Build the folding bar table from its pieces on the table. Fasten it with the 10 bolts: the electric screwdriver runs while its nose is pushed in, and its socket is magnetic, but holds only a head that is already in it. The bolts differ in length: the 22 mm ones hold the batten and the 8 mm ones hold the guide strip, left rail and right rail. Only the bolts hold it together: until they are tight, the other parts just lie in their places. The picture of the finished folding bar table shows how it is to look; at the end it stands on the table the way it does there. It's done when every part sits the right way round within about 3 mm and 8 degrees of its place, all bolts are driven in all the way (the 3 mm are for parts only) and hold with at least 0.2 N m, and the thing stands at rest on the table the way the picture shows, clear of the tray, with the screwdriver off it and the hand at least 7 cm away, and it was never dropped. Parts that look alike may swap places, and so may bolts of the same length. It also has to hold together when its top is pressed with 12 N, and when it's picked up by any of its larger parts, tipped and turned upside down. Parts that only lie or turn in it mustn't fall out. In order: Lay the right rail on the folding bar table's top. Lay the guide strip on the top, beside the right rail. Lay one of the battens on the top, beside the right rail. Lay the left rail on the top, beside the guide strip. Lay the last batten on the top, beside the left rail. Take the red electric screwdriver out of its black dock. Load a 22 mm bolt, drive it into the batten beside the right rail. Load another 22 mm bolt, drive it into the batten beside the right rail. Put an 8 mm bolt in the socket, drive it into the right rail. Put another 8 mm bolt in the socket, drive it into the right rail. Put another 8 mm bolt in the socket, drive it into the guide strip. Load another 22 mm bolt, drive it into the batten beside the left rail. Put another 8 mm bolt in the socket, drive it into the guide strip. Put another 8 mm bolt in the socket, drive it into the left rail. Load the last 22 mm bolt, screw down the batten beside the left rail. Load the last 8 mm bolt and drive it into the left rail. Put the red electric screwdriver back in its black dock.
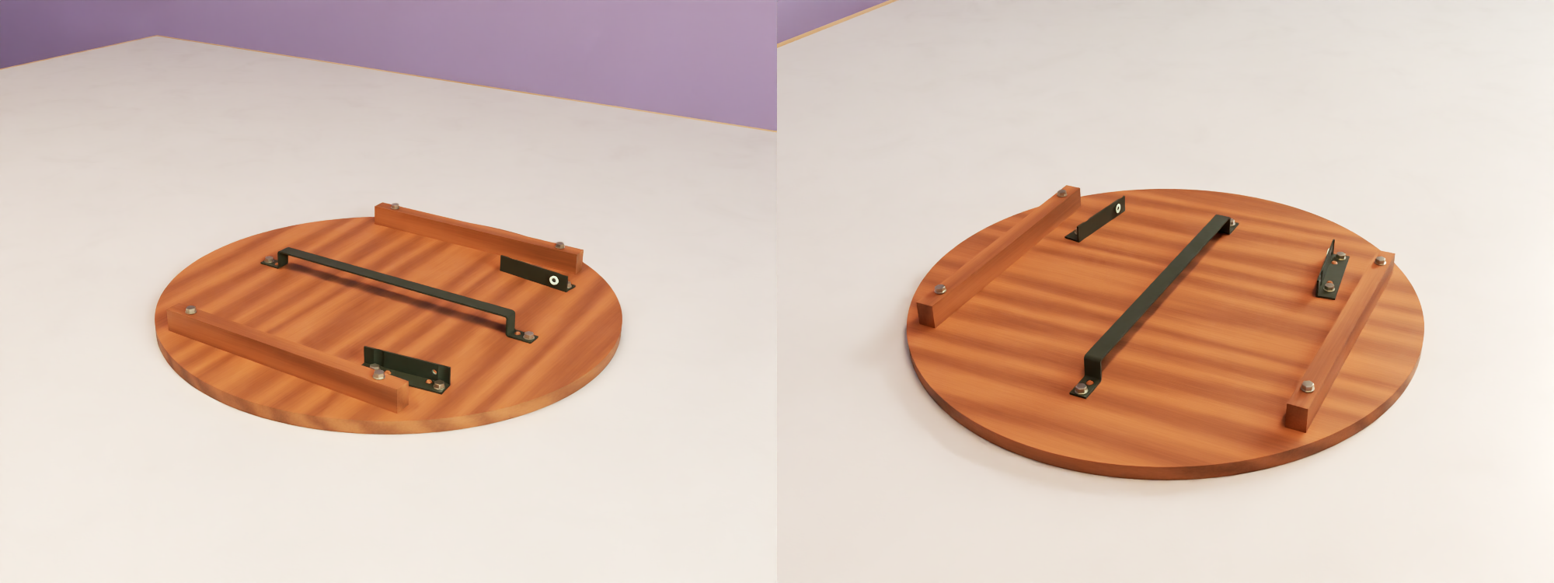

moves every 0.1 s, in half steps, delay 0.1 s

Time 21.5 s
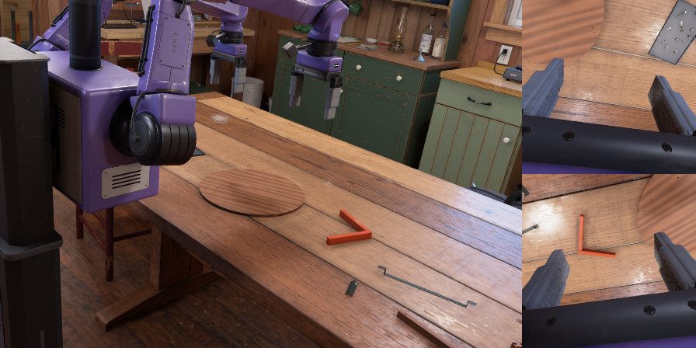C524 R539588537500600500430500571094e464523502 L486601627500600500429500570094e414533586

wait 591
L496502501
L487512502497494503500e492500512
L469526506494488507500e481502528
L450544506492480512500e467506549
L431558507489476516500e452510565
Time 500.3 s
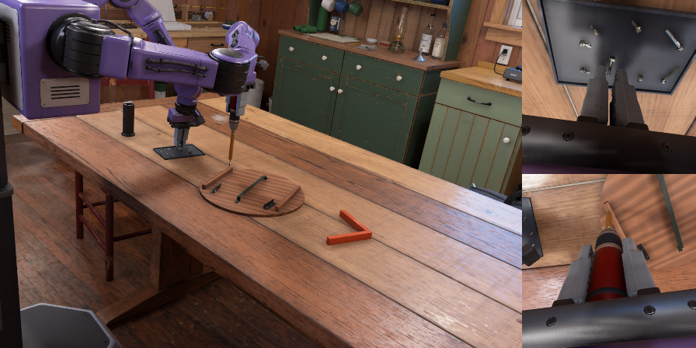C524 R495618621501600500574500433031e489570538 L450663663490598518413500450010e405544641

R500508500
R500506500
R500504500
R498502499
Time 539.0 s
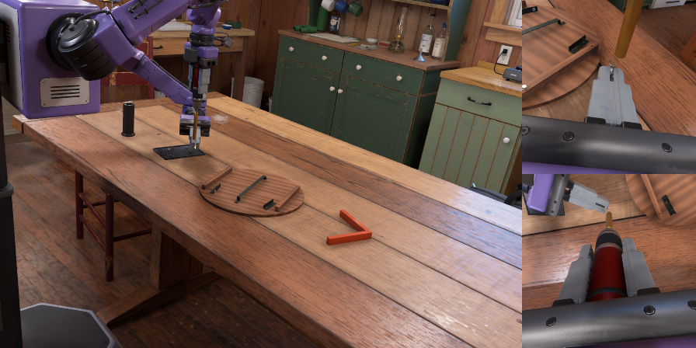C524 R467604618500600500571500430031e475521539 L467647620514530405401499485002e389586662

L496496491
L495494488
L495494490
L494494492
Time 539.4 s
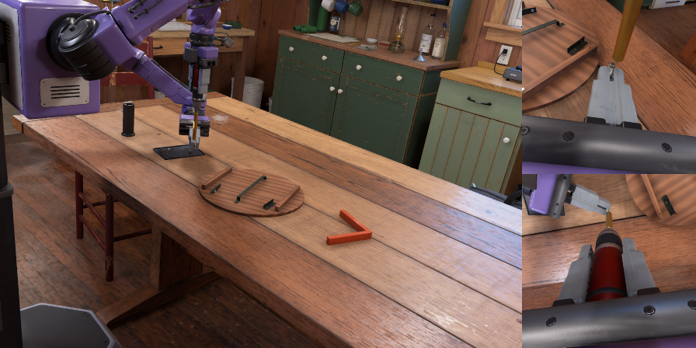C524 R467604618500600500571500430031e475521539 L467646619514530405401499485002e389585663

L497494497
L498494499
hold
L500496500
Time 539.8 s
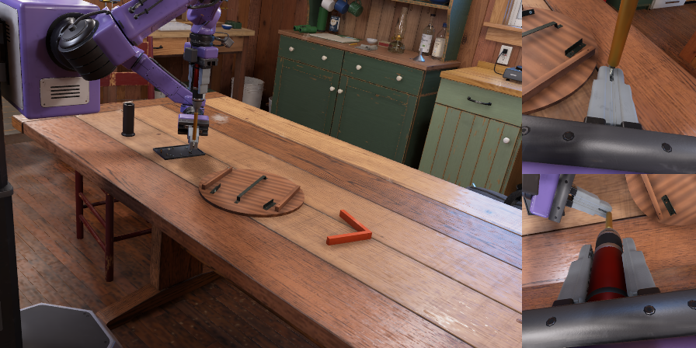C524 R467604618500600500571500430031e475521539 L466646618514530405401499485002e388584664

L501496498
L500494500
R499498498
R499498498500496500500
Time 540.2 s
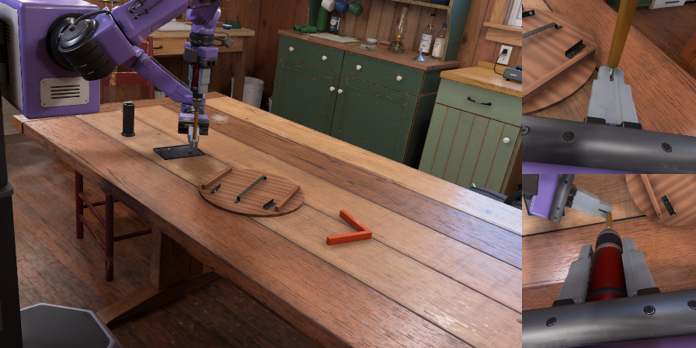C524 R467604618500600500571500430031e475521539 L466645618514530405401499485002e388584664

R499496498500494500500
R501498498499492502500 L499498498
R501498498498492501500
hold
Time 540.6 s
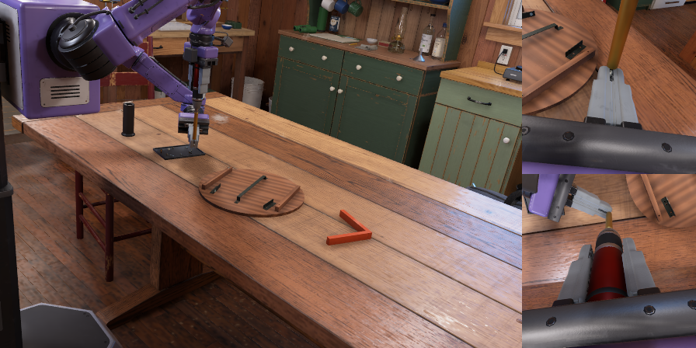C524 R467604618500600500573500432031e476522539 L466645618514530405401499485002e388583664

R498498499500496500500
hold
hold
hold
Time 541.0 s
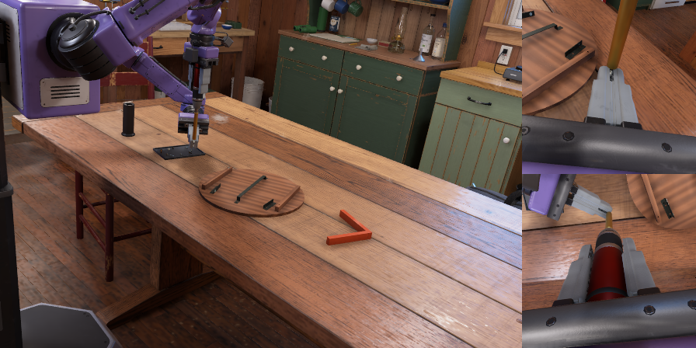C524 R467603618500600500575500434031e476522539 L466645618514530405401499485002e388583664

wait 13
L500500500500500500514
L500500500500500500508
hold
R500498500
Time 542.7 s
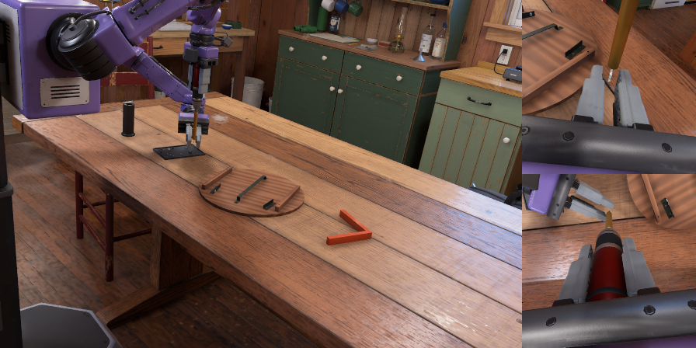C524 R467604618500600500575500434031e476522539 L466645618514530405401499485010e388583664

hold
hold
hold
hold
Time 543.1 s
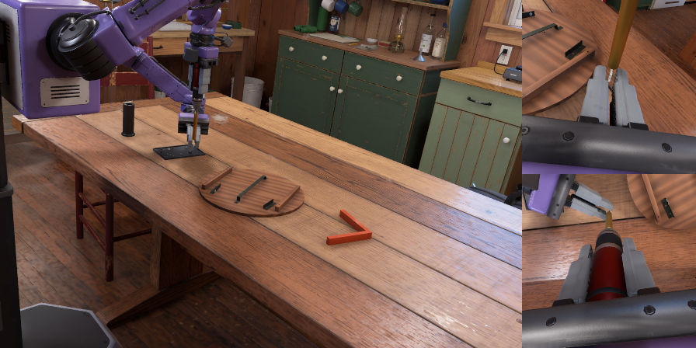C524 R467604618500600500575500434031e476522539 L466645618514530405401499485010e388583664

hold
hold
hold
hold
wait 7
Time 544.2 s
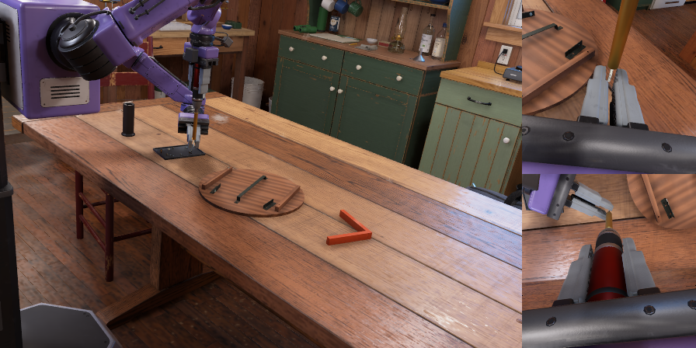C524 R467604618500600500575500434031e476522539 L466645618514530405401499485010e388583664

hold
hold
hold
hold
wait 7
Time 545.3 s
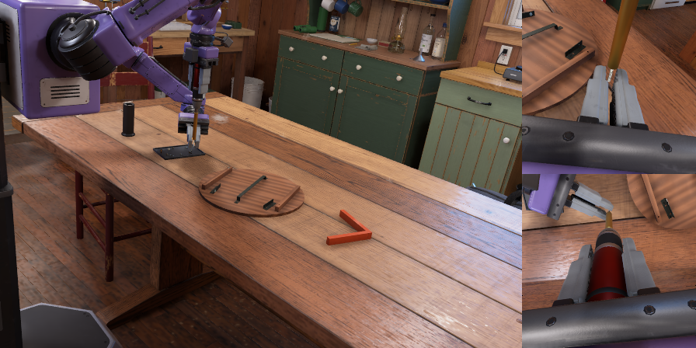C524 R467604618500600500575500434031e476522539 L466645618514530405401499485010e388583664

hold
hold
hold
hold
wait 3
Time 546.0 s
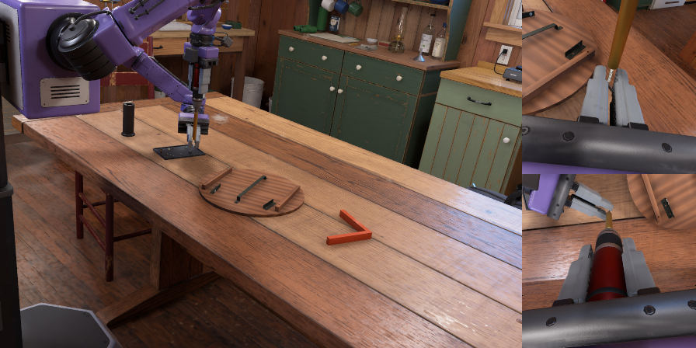C524 R467604618500600500575500434031e476522539 L466645618514530405401499485010e388583664

hold
hold
hold
hold
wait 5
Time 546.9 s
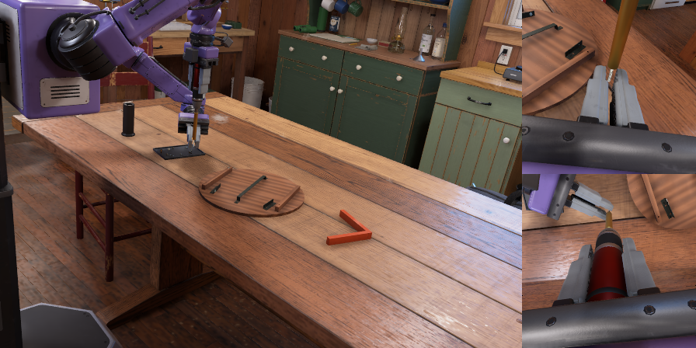C524 R467604618500600500575500434031e476522539 L466645618514530405401499485010e388583664

hold
hold
hold
hold
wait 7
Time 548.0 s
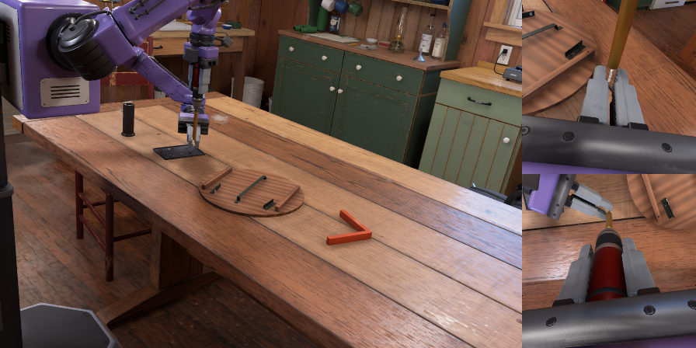C524 R467604618500600500575500434031e476522539 L466645618514530405401499485010e388583664

hold
hold
hold
hold
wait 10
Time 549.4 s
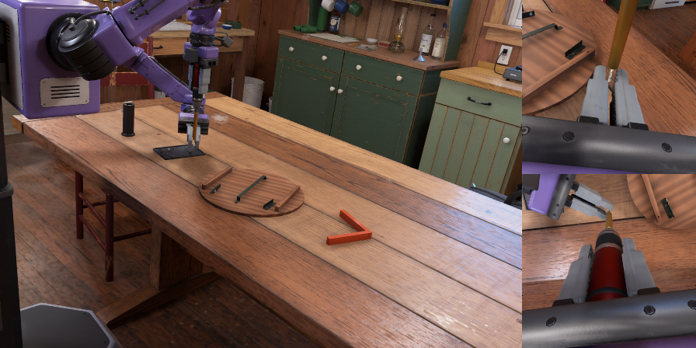C524 R467604618500600500575500434031e476522539 L466645618514530405401499485010e388583664

hold
L499500502
L496504520
L493508540501500496500
L491510554508508481500
R501498498 L491510554515516463503e496510501
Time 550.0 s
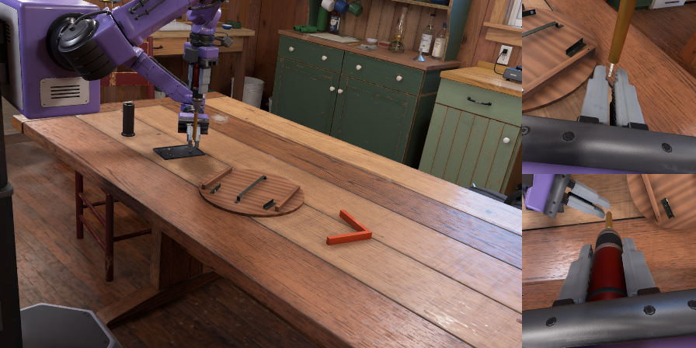C524 R467604618500600500575500434031e476522539 L466646622514530406401500485010e388584664

R508498479 L494508542524524447503
R519500458 L494506529529528438496
R531506428501502498500 L494504519530532432500
R541514408 L495502517530536432500
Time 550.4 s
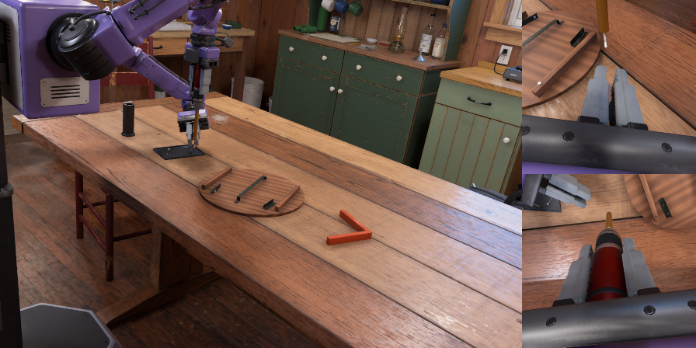C524 R469604614500600500575500434031e477521533 L464647629512538408405532501008e386583666

R545526394e527518402 L495502517530538432500
R546538393 L494502519530540432500
R541548404 L494502519530542434500
R534550420 L496502520529544436500e488488513
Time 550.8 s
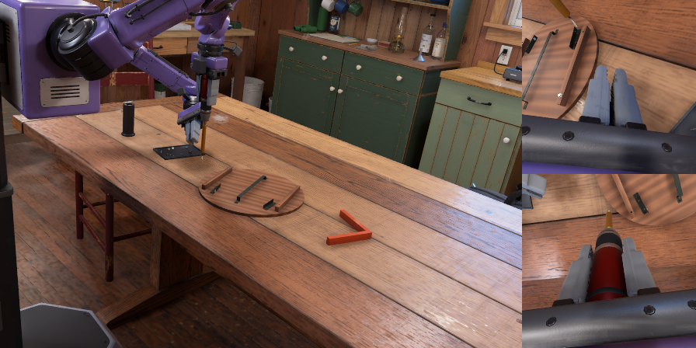C524 R477609597501600501574500433031e481525516 L464648632510550414429564529008e385580668

R519548447 L496502520529546438500
R508544473 L496502522529550438500
R502530492 L494502519528552439500
L494504519529554442500
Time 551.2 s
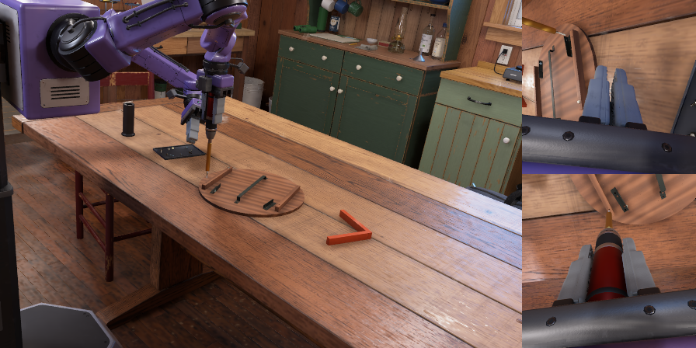C524 R480617588501600500574500433031e483529511 L463648636508561421468576556008e383578670

L494504519527556443500
R498498499 L495504517526558445500
L494504519526558447500
L494504519525560449500e492498506
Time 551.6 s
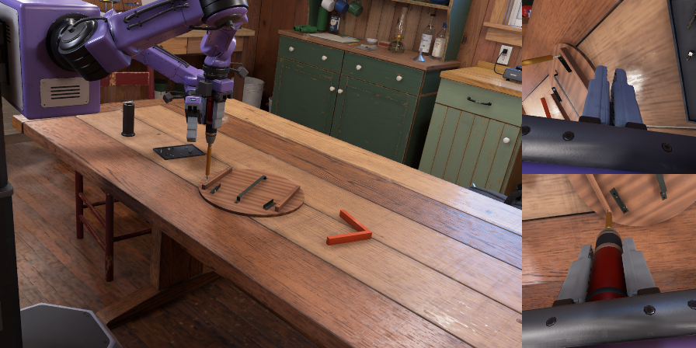C524 R480618588501600500574500433031e483529511 L463649639505571430515569571008e382576671

L494504521525562451500
L492504519526564453500
L494504519526566455500
L494504521525568457500
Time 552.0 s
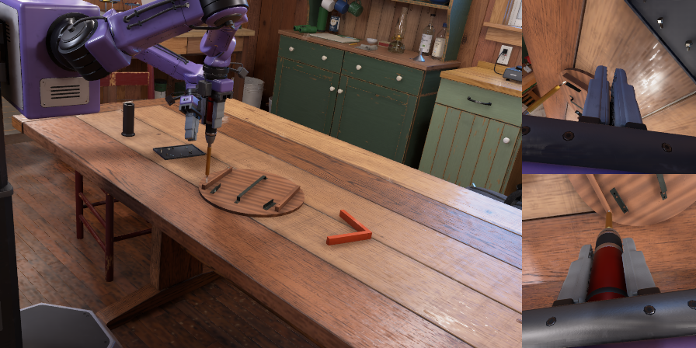C524 R480618588501600500574499433031e483529511 L462650642503580440558548566008e381575672

L494506521522570461500
L494506521521572462500e498504499
L494506519521572464500
L494506519522574467500
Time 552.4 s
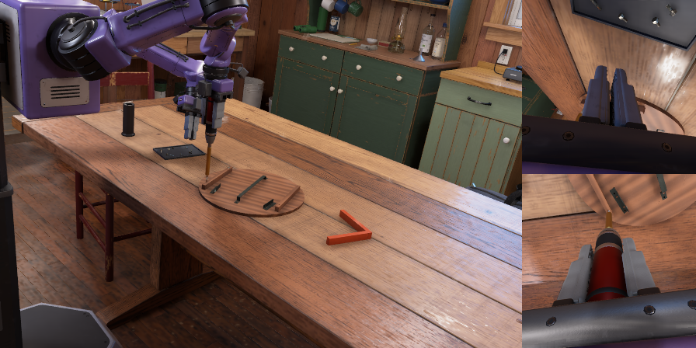C524 R480618588501600500574500433031e483529511 L461650646500587450589523539008e381575672

L494504521522574469500
L496504522521576471500
L494506521520576475500e500504500
L494506521519578476500
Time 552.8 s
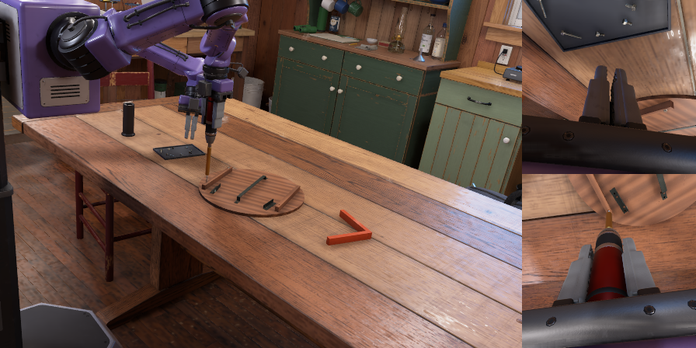C524 R480618588501600500574500433031e483529511 L460651649497593462600502497008e381575672

L493506523519580478500
L495504524518580480500
L494504521517580484500e503506497
L494506519516580488500
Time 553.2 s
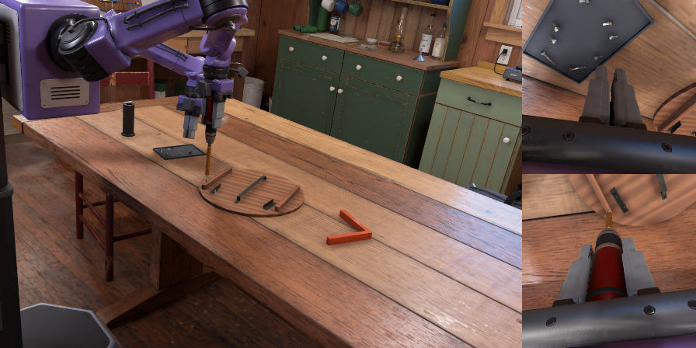C524 R480618588501600500574500433031e483529511 L459652653494597475587493452008e382576672

L494506519515582490500
L494506521515582492500
L494506521514582494500e503506497
L494508521514578496500
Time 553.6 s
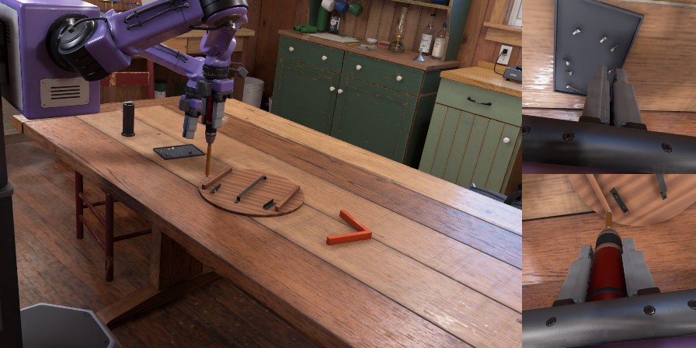C524 R480618588501600500574500433031e483529511 L458654656490599488554495416008e382576671

L494524519511564497500
L496544515509548498500
L498554508504528499500
L499550502
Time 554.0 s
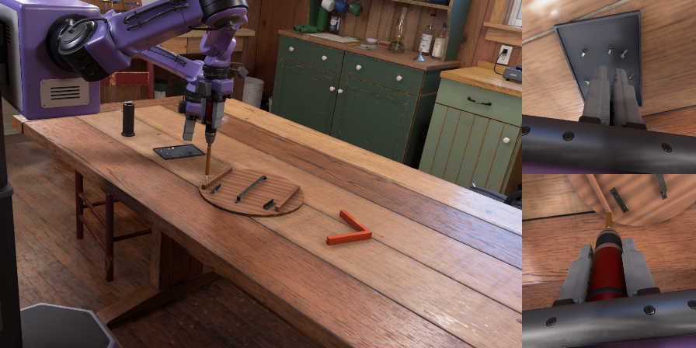C524 R480618588501600500574500433031e483529511 L457658659489599497520500402008e383579670

L498534499
hold
hold
hold
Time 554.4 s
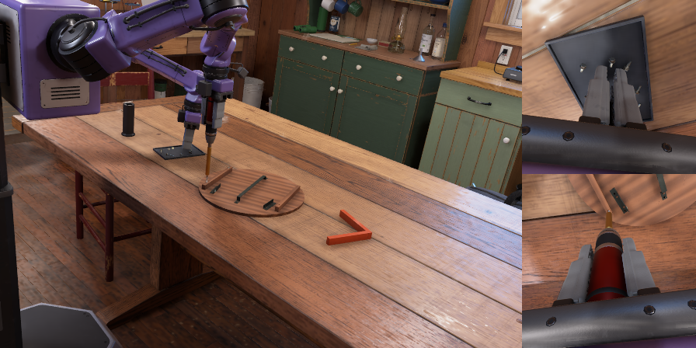C524 R480618588501600500574500433031e483529511 L457664659489599498517500401008e384581669

hold
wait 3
L500500500
hold
hold
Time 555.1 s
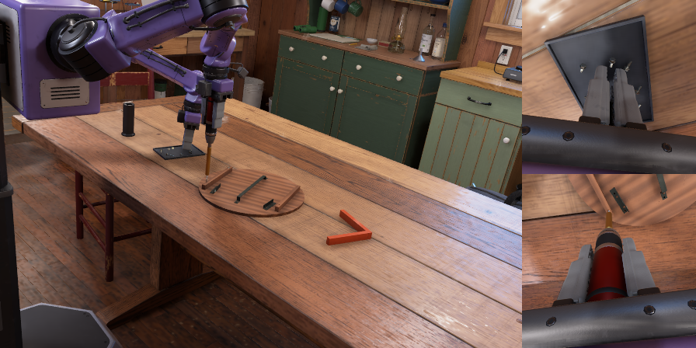C524 R480618588501600500574500433031e483529511 L457664659489599498517500401008e384581669

hold
hold
hold
hold
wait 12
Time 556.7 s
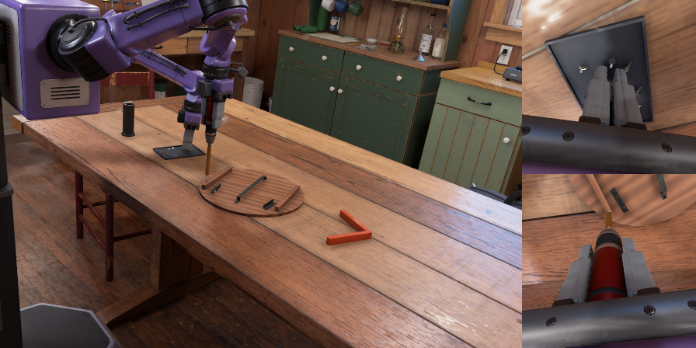C524 R480618588501600500574500433031e483529511 L457664659489599498517500401008e384581669

hold
hold
hold
hold
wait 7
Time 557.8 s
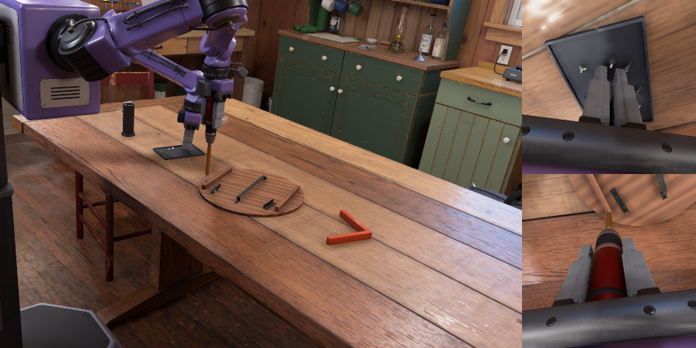C524 R480618588501600500574500433031e483529511 L457664659489599498517500401008e384581669

hold
hold
hold
hold
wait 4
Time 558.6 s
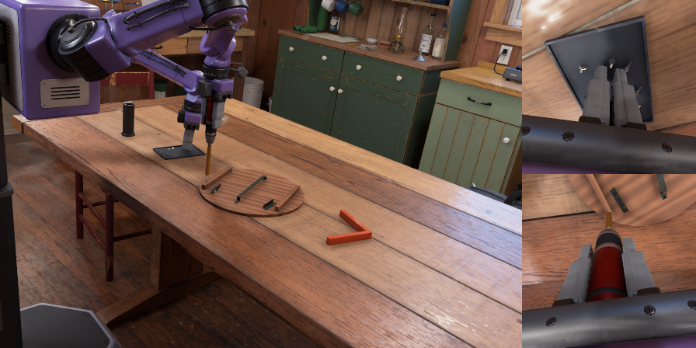C524 R480618588501600500574500433031e483529511 L457664659489599498517500401008e384581669

hold
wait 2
R499500502
R499502502
R499504502
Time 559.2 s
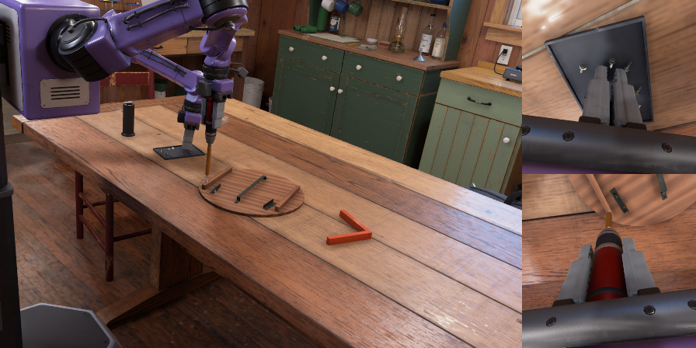C524 R480619588501600500574500433031e483529512 L457664659489599498517500401008e384581669

R500504500
R500504500
R500504500
hold
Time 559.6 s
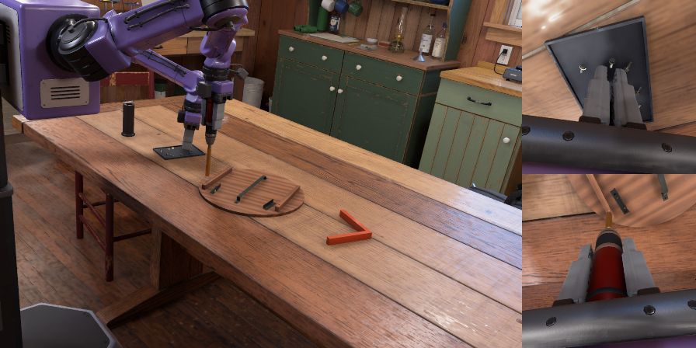C524 R480620588501600500574500433031e484530512 L457664659489599498517500401008e384581669

hold
hold
hold
hold
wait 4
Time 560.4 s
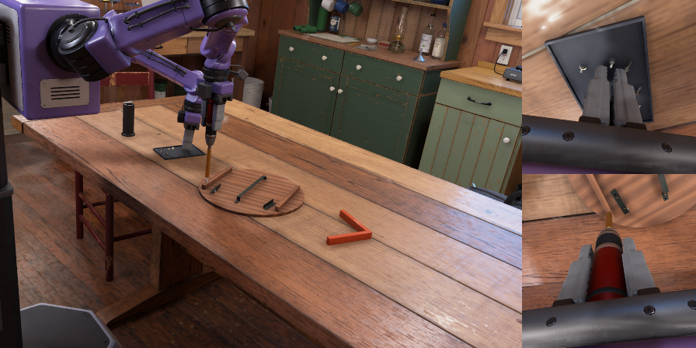C524 R480620588501600500574500433031e484530512 L457664659489599498517500401008e384581669

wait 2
R498500499
R498504499
R498508499
R500512500
R500512500
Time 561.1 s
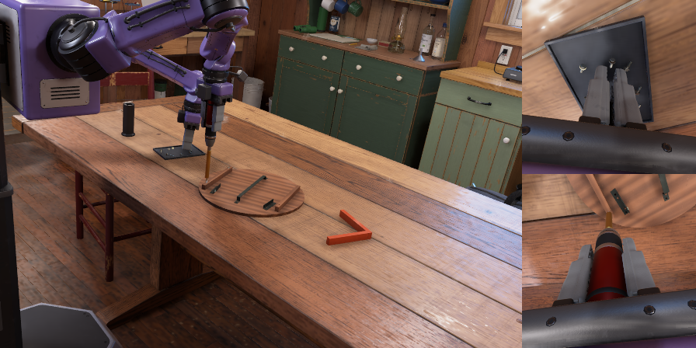C524 R480621588501600500574500433031e484530513 L457664659489599498517500401008e384581669

R500512500
R500510500
R500508500
R500506500
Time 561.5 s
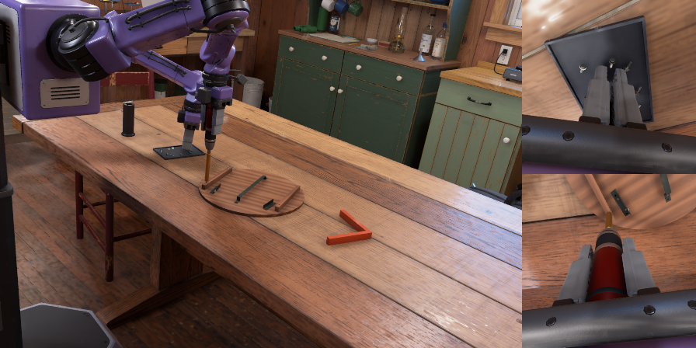C524 R480623588501600500574500433031e484531513 L457664659490599498517500401008e384581669

hold
R500506500
R500506500
hold
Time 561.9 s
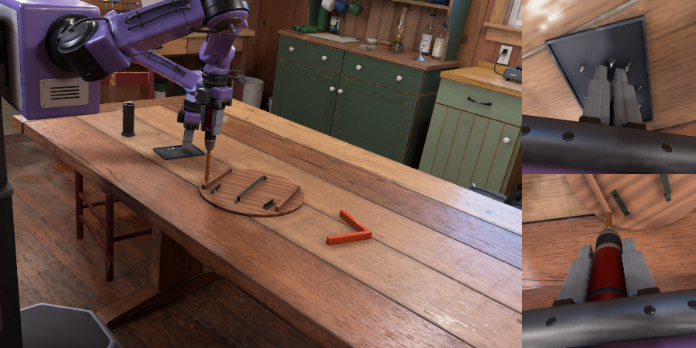C524 R480624589501600500574499433031e484531514 L457664659490599498517500401008e384581669

hold
hold
R500506500
hold
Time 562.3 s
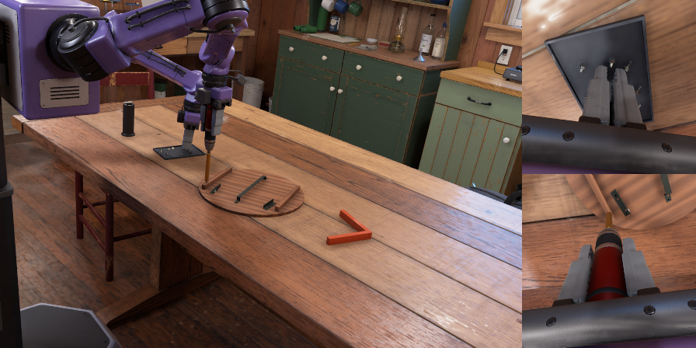C524 R480624588501600500574499433031e484531514 L457664659490599498517500401008e384581669

hold
hold
R500506500
hold
